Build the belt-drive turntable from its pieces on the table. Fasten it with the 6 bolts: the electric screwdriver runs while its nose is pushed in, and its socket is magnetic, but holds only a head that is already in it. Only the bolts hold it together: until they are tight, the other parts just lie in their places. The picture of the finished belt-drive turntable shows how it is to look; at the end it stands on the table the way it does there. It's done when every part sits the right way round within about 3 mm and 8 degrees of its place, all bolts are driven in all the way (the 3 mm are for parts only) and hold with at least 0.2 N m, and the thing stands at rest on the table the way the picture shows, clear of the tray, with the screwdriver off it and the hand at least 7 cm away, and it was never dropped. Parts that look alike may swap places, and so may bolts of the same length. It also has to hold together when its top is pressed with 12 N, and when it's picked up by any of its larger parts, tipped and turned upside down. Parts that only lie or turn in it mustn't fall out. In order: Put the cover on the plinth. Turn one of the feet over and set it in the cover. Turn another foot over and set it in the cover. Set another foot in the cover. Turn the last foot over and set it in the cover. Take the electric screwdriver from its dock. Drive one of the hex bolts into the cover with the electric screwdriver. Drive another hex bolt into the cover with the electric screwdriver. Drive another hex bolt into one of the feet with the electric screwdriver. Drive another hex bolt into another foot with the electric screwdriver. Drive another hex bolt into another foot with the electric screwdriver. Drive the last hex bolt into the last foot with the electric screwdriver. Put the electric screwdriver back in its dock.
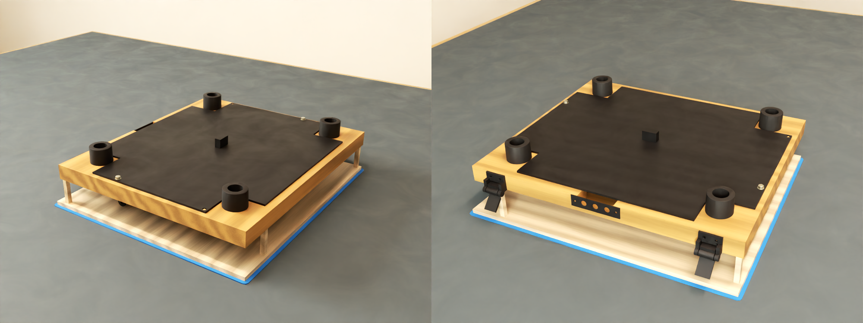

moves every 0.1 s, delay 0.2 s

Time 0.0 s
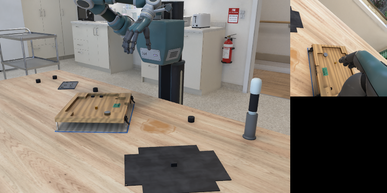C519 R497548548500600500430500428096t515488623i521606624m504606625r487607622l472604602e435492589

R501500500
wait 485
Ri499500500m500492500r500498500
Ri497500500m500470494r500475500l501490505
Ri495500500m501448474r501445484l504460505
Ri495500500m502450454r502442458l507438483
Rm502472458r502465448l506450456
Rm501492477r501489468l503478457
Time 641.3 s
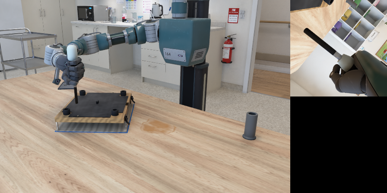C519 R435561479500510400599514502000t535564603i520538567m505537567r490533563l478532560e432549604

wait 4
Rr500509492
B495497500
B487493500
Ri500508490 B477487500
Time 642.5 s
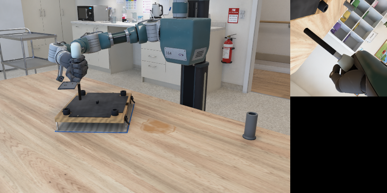C519 R438561491500510400599514502000t535564603i520538567m506537567r491533563l478532559e436549619

Rr499509493 B444468500
B442468500
B442468500
B443469500
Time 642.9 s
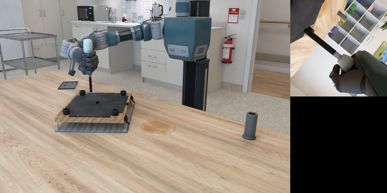C519 R446561520500509400599514502000t535564603i520538567m506537567r491533563l478532560e443549645

B447471500
Rm500508493l500508489 B453474500
Rr498509492 B460477500
Ri501508490 B468481500
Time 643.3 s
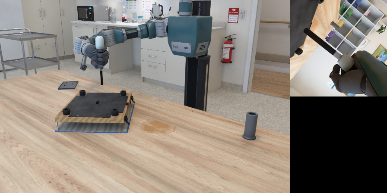C519 R453561543500509400599514502000t535564603i520538567m506537567r491533563l478532560e451550670

B477487500
B487493500
hold
hold
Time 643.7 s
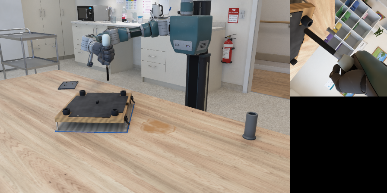C519 R457561557500509400599514502000t535564603i520538567m506537567r490533563l478532560e454550681

hold
Rr499509492
hold
hold
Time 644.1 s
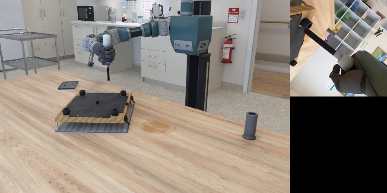C519 R457561556500510400599514502000t535564603i520538567m506537567r490533563l478532560e454550681

hold
hold
Rr500509493
hold
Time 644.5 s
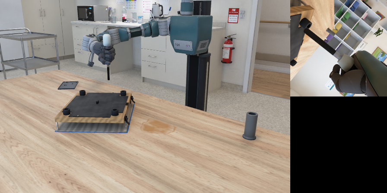C519 R457561557500510400599514502000t535564603i520538567m506537567r491533563l478532560e454549682

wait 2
Rl500508488
hold
Rm499508494
Rr499509492
hold
R500500501500500502500
R497503503500499506500l500508489
R494506505499498510500
R491509506498497514500
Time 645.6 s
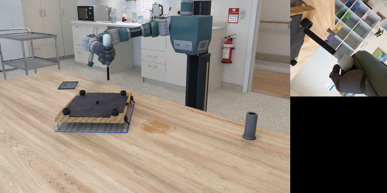C519 R456562558501509400598520503000t535564603i520538567m505537567r491533562l478532559e454549682

R488511507498497516500r498509493
R487512508498497517500m500508494
R487512510498496518500
R488512511498495519500
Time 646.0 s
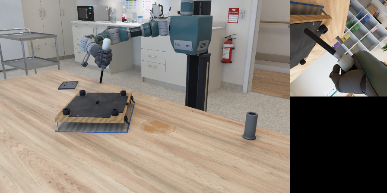C519 R451567561504505400590543506000t535564603i520538567m505537567r490533563l478532559e454549683

R487512511498494518500
R487513512499494518500
R486513513499494518500
R487511513499493518500r499509492
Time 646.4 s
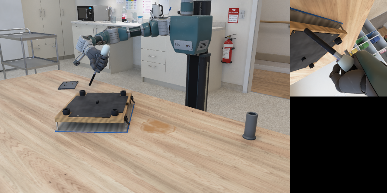C519 R445573566511504401574566511000t535564603i520538567m505537567r490533563l478532559e453549686

R487511514500492517500
R487510514500492517500
R487511516500492517500r500509493
R487511518501492517500
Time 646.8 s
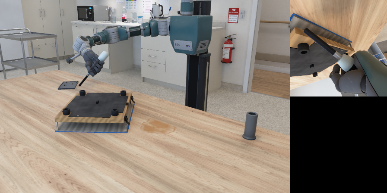C519 R439578572521507402553583517000t535564603i520538567m505537567r490533562l478532559e453548688

R487512520501491516500
R486512520501490516500m500508493
R485513521502489516500
R485512521502489516500
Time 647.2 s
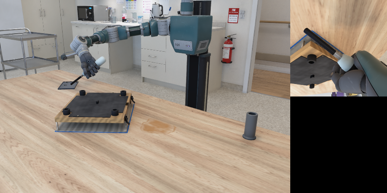C519 R433585581532514406529593524000t535564603i520538567m505537567r491533563l478532559e452547691

R486512522503489515500
R486511524503489515500l501508489
R485509524503488515500r499509492
R485508524504487514500
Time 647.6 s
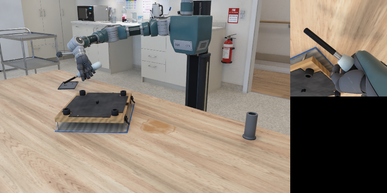C519 R427590590542524412506596529000t535564603i520538567m505537567r491533563l478532559e452546694

R485509525505487513500
R487510526505487513500e499494504
R488510528505486513500
R488508529505486512500l500508489
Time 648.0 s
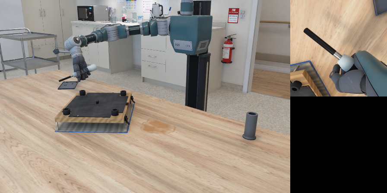C519 R421595601552538423482593533000t535564603i520538567m505537567r491533562l478532559e452544697

R487508531506486511500
R488508532507485511500i500508491r498509493
R488507534507485510500
R487506536507485509500
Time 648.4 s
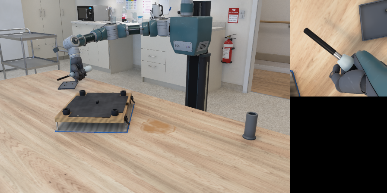C519 R416600615560552439460585533000t535564603i520538567m505537567r491533563l478532559e452543701

R487505537508484509500m500508494
R487504536509484508500
R488503537509484507500r499509492
R488501538509484506500
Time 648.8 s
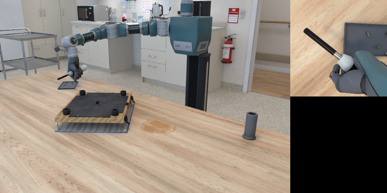C519 R410604634565566463441575530000t535564603i520538567m505537567r490533563l478532559e452542704

R488500541509484505500e500493507
R489499542510484505500i501508490
R490498543510484504500
R491498544511484502500
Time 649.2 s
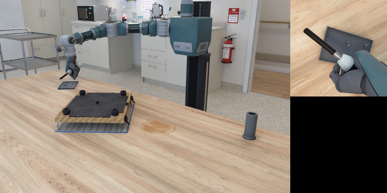C519 R405605650566573485431568525000t535564603i520538567m505537567r490533563l478532559e452539708

R490501546511484501500r500509492
R489505547511484501500
R489507545511485500500
R492508540510486499500
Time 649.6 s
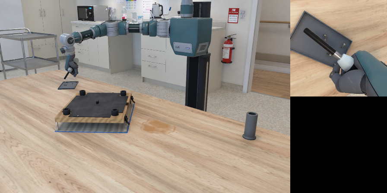C519 R401606671566574512425564517000t535564603i520538567m506537567r491533563l478532559e452539712

R494508532509488499500
R497506525507492499500
R498503516504495500500
hold
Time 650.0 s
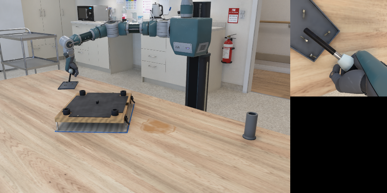C519 R397610687564569533425564512000t535564603i520538567m506537567r491533563l478532559e453540713

R501499501r499509493
hold
hold
hold
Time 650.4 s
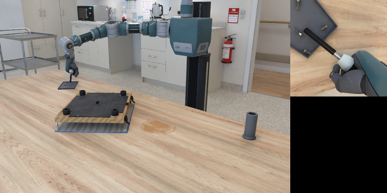C519 R397610688564569534424564512000t535564603i520538567m506537567r490533563l478532559e453540714

hold
Rr498509492
Rm500508493
hold
hold
hold
Rr499509492
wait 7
Rr500509492
hold
hold
hold
hold
hold
Rr499509493
hold
hold
hold
hold
hold
hold
Rr498509492l500508490
hold
hold
hold
hold
Rr499509492
hold
Rm499508494l501508489
hold
Ri501508489
hold
Rr500509492
Rl500508489
hold
Rm500508493
hold
